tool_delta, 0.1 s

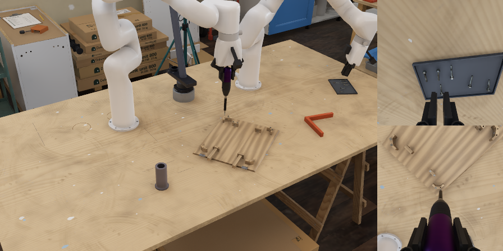R 148 756 1556, 1 100 0, -95 1 -32, 35. L 753 910 1908, -26 97 2, -10 0 -99, 8. Camera 983, 0 54 84, 100 0 0

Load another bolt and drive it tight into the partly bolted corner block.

R500500499500500500466 L502498508501500500501
